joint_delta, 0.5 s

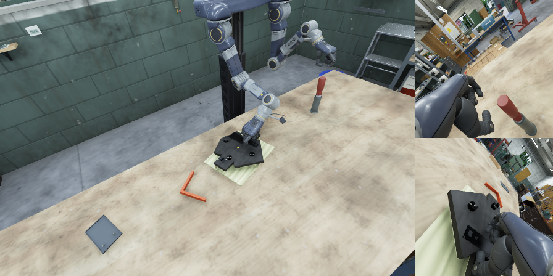R joints -33 24 43 71 -61 -83 71, 474 -323 54, -13 -16 -98, 22 -97 13, 26, tips 17 18 106, 16 75 108, 6 44 74, -10 41 66, -21 39 59. L joints 15 7 -5 132 8 -88 -6, 442 229 278, 26 0 -97, -97 0 -26, 17, tips 17 -24 107, 17 -69 108, 6 -43 74, -10 -40 66, -21 -39 60. Torso joints 649. Base. Camera 1061 -827 829, -67 30 -68, 51 85 -12

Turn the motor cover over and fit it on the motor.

R495495503537524502484483t501512500i502489499m500500500r500500499l500500500 L500500500500499499501500t499500500i500500500m500500500r500500500l501500499 B500500500
